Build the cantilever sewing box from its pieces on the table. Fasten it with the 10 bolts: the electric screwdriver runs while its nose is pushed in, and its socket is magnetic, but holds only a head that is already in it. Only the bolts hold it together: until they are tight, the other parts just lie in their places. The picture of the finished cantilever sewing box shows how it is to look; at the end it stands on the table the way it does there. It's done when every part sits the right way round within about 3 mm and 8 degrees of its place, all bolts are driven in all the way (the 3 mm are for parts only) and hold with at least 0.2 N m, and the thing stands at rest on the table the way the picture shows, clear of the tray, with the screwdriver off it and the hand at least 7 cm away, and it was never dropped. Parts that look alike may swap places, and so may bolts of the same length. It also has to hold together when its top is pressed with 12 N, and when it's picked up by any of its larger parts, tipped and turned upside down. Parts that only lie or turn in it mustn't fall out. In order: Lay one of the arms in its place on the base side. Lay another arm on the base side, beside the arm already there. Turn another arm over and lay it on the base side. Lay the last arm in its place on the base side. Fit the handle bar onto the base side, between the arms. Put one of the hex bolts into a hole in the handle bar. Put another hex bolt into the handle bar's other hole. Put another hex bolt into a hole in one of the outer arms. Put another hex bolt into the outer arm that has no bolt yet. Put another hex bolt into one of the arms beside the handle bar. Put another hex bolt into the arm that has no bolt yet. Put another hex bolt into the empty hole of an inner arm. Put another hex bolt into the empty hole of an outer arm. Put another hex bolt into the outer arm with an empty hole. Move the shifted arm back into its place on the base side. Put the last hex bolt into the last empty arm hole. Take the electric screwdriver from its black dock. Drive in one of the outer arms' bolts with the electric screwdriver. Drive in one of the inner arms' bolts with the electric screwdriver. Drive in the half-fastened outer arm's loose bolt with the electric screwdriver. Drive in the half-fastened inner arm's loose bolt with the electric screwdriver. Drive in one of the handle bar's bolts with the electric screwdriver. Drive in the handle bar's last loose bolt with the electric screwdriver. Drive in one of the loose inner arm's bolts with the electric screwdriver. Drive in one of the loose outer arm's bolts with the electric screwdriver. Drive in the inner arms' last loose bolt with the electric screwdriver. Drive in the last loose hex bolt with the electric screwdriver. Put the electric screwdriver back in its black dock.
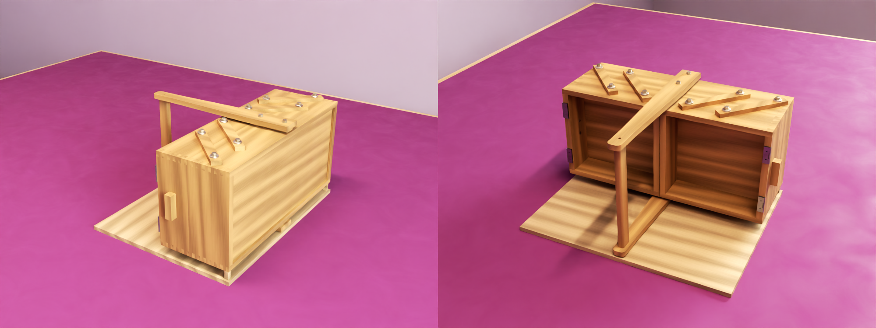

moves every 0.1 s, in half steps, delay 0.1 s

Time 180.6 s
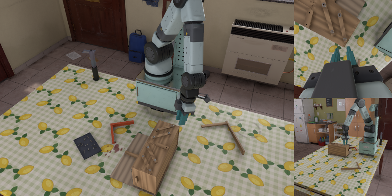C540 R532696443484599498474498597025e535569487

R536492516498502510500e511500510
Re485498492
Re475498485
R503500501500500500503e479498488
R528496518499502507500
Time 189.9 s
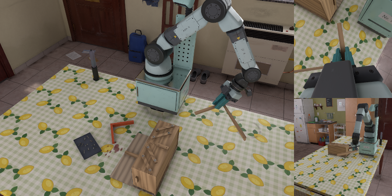C540 R576695469448585499476487596017e562581492

R437430479514490487500
R434444476515488484500
R427458477517486483500
R417470477518484481500
R409482476519484478500
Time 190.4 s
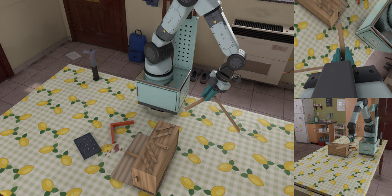C540 R559678463460592506463478590017e536566494

R404492474518484476500
R408498472518482476500
R408498472518482476500
R405498471515480475500
R407500471514480474500
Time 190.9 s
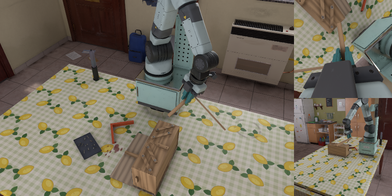C540 R535676456479596516444474579017e519562497

R409502470514480474500
R410504467512482474500
R410510467512482474500
R414518467511482475500
R414528467511482475500
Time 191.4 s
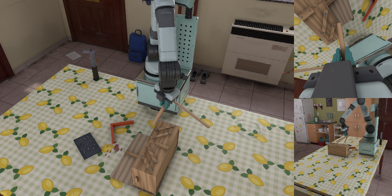C540 R510677448499596526427482565017e508563491

R419540474509482476500
R424550478507484477500
R424558483507484477500
R424562484507486477500e420560442
R426566488506486475500
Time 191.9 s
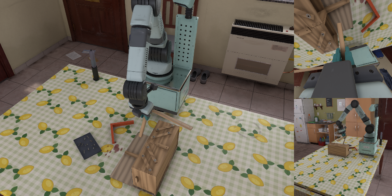C540 R489687441516592535415495552017e492574474

R430564493504486476500
R434564495503488479500
R443560496502490481500
R455550499502492486500
R469538499502494490500
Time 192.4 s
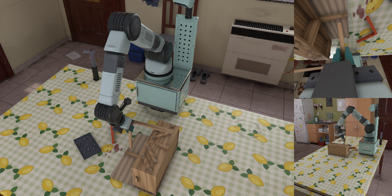C540 R471704439530586542410511542017e472591463

R485524500
R494514501
hold
hold
hold
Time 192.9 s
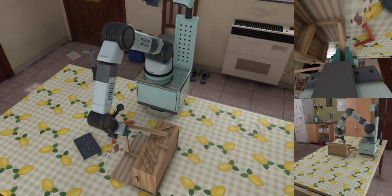C540 R467711439533584544410515540017e467598460

R500500500499500498500
hold
hold
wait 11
R500506500502500499500
R499514503
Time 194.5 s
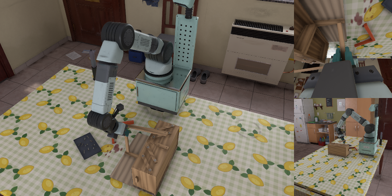C540 R467711439533584543410515540017e467598461

R499516503
R499514503
R497508504
R495504504
R496502502504500498500
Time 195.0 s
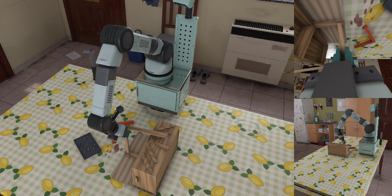C540 R466714440534583544410515540017e466600460

R497500499508500498500
R498500492515498500500
R500500485521498501500
R501500479523500502500
R501500479521500503500
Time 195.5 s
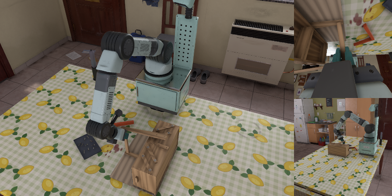C540 R466714437534578553409512541017e467605456

R503500483518500505500
R505502487514500507500
R506502489510500507500
R504502489509500505500
R503502492504502505500
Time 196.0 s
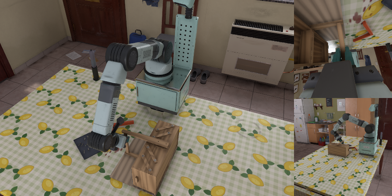C540 R467714433531570564409502542017e470614449

R502502495501502502500
hold
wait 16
R499502498498502501500
hold
hold
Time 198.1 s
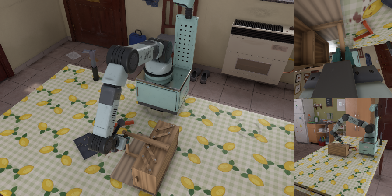C540 R467714432531569565410500543017e471616448

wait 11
R500502500
hold
hold
R500502500498498501500
hold
hold
hold
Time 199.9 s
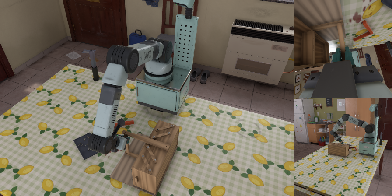C540 R468714432531569565410500543017e471615448

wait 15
R499502498
hold
hold
hold
hold
hold
hold
hold
hold
hold
hold
hold
hold
R500502500497502499514
hold
R502502499498500501500
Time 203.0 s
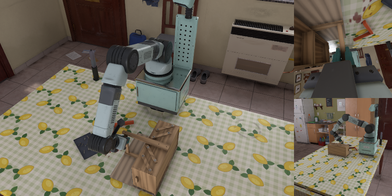C540 R467714432531569565410500543024e471616448

hold
R500500500
hold
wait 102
R498496496
R497492493
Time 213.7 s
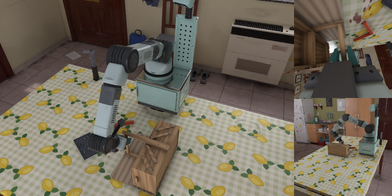C540 R468714432531570565410500543031e471615448

R494486487
R492480482
R486478480498500501500
R483478482495502504500
R476488487491502509500
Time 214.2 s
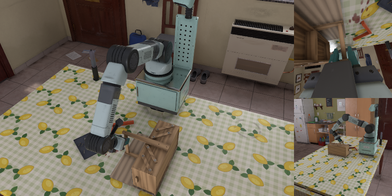C540 R466710429531570564410500543031e471615448

R471498496486502513497
R467510504482502517500
R463516511477504522495
R460522514473504523500
R461524516473504523497
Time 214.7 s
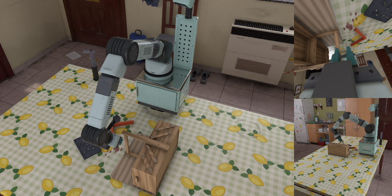C540 R459710428523580555411495545024e471607452

R459526517473504523500
R457526518472504524496
R458524515471504522500
R460522514471506522500
R458522515473506522500
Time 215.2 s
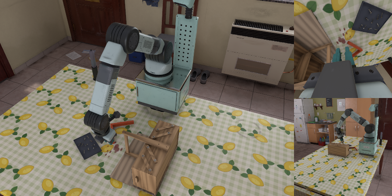C540 R448716432506594532415488551017e472598458

R459522517473504522497
R459520517470504521500
R458520515470506521500
R457520516470506521500
R459520517470506521500
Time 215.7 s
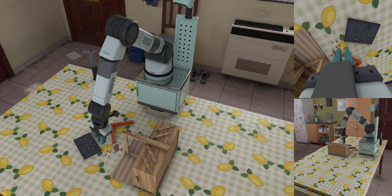C540 R436723437487599504421487559014e471593462

R460518519470506521500
R457518518470506521500
R458516515469504519500
R458518515469504519500
R461516516469504519500
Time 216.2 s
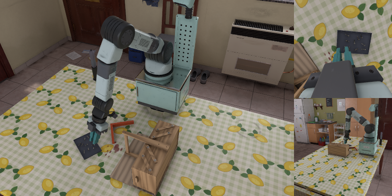C540 R425728441469593479426490566014e466596463

R462518518469504519500
R464518517471504518500
R467518513472504515500
R475518512477504513500
R482518508485502509500
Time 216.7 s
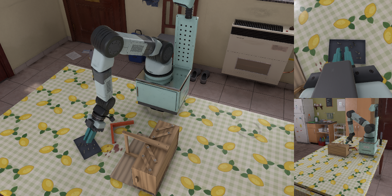C540 R416732445455580459429496571014e454606464

R488514503491500504500
R494510501495500503500
hold
R500502500
hold
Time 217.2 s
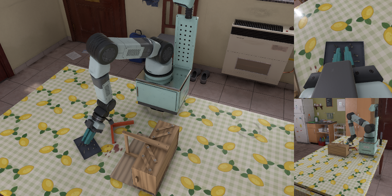C540 R412736447450572452430500572014e449613465

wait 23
R500502500
R500508500500502500500
R500514500500506500500
R500518500500506500500
R500520500500506500500
R498514501
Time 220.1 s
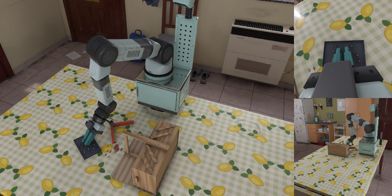C540 R412739447449572453433500574014e449616463

R498508501
hold
R500500500500500500486
hold
hold
hold
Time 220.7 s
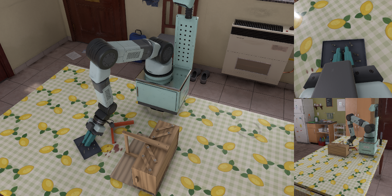C540 R412740447448572454434500575014e449618463

hold
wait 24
R500498500
R502492499
R504480500502500499500
R508466498504500498500
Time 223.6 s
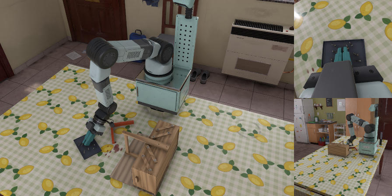C540 R412739447448572454434500575007e449617463

R513452494505498497500
R519438489509498496500
R528426485510498493500
R535418481514498491500
R541416479515496491500
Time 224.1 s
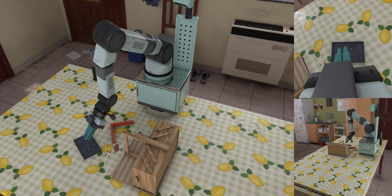C540 R418724444452577458433497574007e458600465

R544412477517496490500
R550418479517496490500
R553424477519496489500
R559434475521494488500
R562442473523494487500
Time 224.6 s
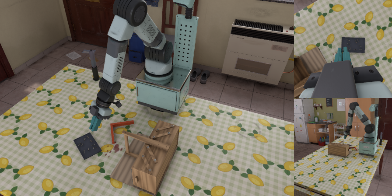C540 R431702439461587470429492570007e479578474

R567458473526494484500
R572472469527492483500
R578486468529492482500
R580498469528492480500
R584500467527492478500
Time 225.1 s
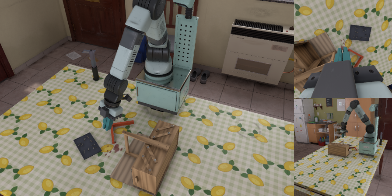C540 R450694431476596490423487563007e497573475

R586500462527492478500
R582502464526490479500
R582504464527490478500
R582506464527492477500
R586510462527492477500
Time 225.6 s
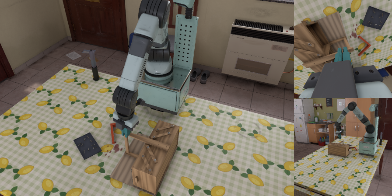C540 R472694421495599513416488553007e501578467

R584508463525492477500
R585504465524490476500
R576502469522492476500
R569504472521494479500
R556506478517494483500
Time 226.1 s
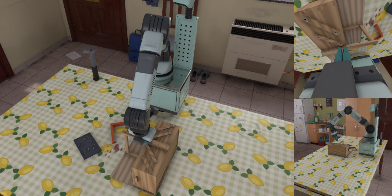C540 R493695412513593535411496544007e503589455

R541506483511496486500
R526506490507498490500
R513506494505500496500
R505506497
hold
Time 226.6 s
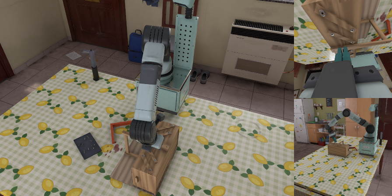C540 R501697409520588543409500542007e503597449

hold
hold
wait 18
R504502505
R508504512
R511506519
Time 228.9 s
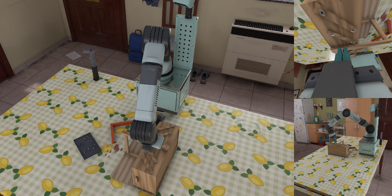C540 R502697410520588543409500542007e503597449

R511510524
R509510520
R507508510
R504506503
R501506502
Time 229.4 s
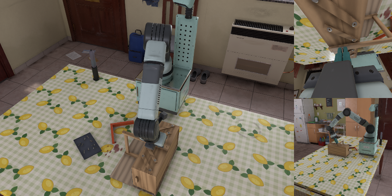C540 R504699414520588543409500542007e504595450

R500504500
R499504498
R502502499
R503502501
R501500502
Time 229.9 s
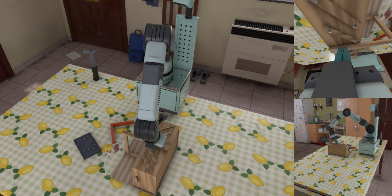C540 R505700414520588543409500542007e504596450

R498500501
R497502499
R499504498
hold
hold
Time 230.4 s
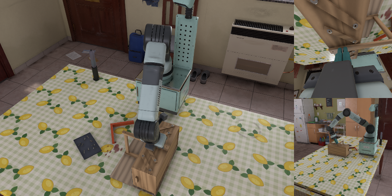C540 R504701414520588543409500542007e504596450

hold
hold
R500502500500500500515
R500502500500500500507
R500500500
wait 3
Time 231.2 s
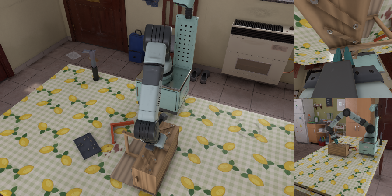C540 R504701414520588543409500542014e504596450

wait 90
R500498500
R500494500
R498490501
R491488504498502505500
R477486508495504509500
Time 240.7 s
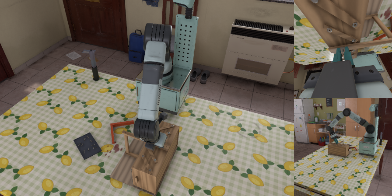C540 R504700414520588543409500542014e504595450

R465484514493508514500
R451486518490510520500
R437488525486512526500
R431490528485514529503
R429488528485516529500
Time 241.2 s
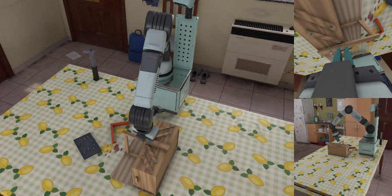C540 R492696419507594533415488551014e505587456

R429486528483516530496
R428488529480516529500
R427492527480516529500
R423496529480518529500
R425498528480516527500
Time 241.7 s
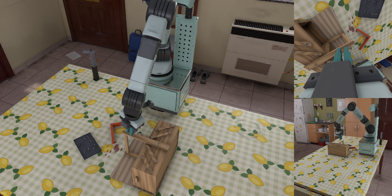C540 R473694427485597518428477566011e508578465

R428496529479516525500
R428496529479516525500
R425500528477516526500
R427506527476516524500
R429514528476514524500
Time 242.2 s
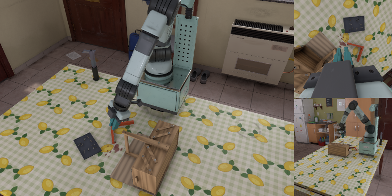C540 R453694434465594502445477580011e510575469

R431526528475514523500
R435544526477514522500
R438562524478512519500
R443574520479510516500
R447584518479510516500
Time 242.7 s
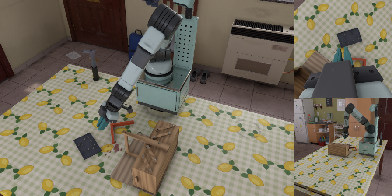C540 R436704441447584488458486590011e511584459

R451588518481508516500
R456590520482508513500
R463590520485506509500
R470584516486506509500
R479566512490504507500
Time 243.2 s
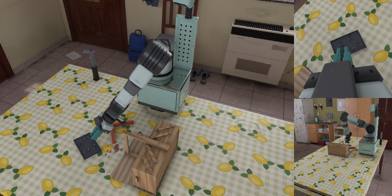C540 R424727446437575480466497594011e501611441

R486548509494502505500e491564480
R491528504
R496514500498500501500
hold
hold
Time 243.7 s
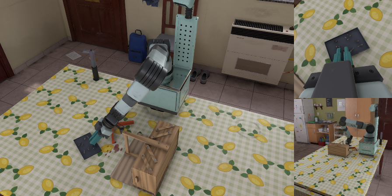C540 R421736447434572478468500595011e497625437

hold
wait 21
R500504500
R500510500500496500500
R502516499500494500500
R502520499500494500500
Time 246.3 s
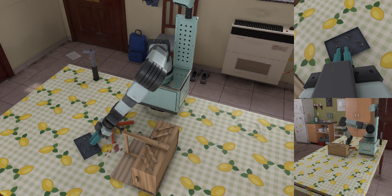C540 R421737447435572477466500594011e497626436

R500518500
R500510500
R500504500
hold
R500500500500500500489
hold
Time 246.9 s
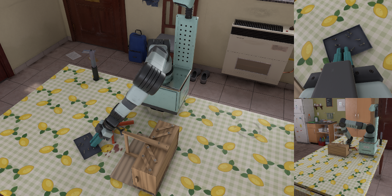C540 R421740447435572475464500593011e496630436

hold
hold
hold
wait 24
R500496500
R502490499
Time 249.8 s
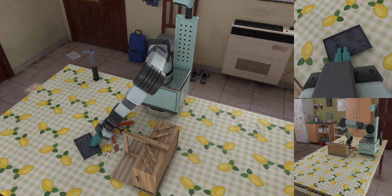C540 R421740447435572475464500593007e496630436

R505474497502498499500
R511460495505498497500
R517442490507498497500
R524428485510496493500
R533414480514494491500
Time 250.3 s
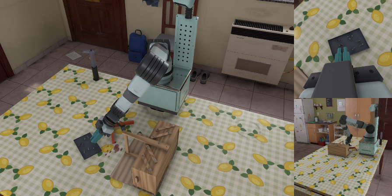C540 R424730445437574477463497593007e498620438

R541408479515494489500
R545410479516494488500
R549412477518492487500
R552420474520492486500
R555426470522490485500
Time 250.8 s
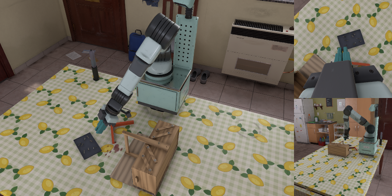C540 R436707440447583485456488589007e508591453

R560438468523490483500
R566454467524488480500
R570470465524486480500
R574482465523486478500e483484521
R576492465524486476500
